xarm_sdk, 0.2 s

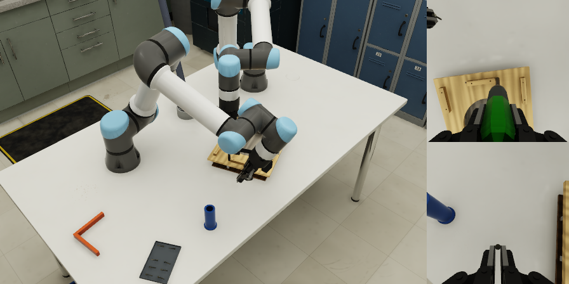R 577 -220 132, -40 -29 -87, -57 82 -1, 6. L 416 -127 217, 0 -1 -100, -97 -26 0, 30. Camera 1287 -1001 1202, -56 51 -65, 69 72 -3
right.set_servo_cartesian([576.7, -220.3, 132.1, -179.1, -29.8, -145.5])
right.set_gripper_position(61)
left.set_servo_cartesian([416.2, -126.9, 216.6, -179.9, -0.7, -75.1])
left.set_gripper_position(298)

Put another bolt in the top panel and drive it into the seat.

right.set_servo_cartesian([577.6, -220.9, 132.2, -179.6, -29.5, -145.5])
right.set_gripper_position(3)
left.set_servo_cartesian([416.1, -126.3, 212.8, -179.8, -0.5, -75.1])
left.set_gripper_position(183)
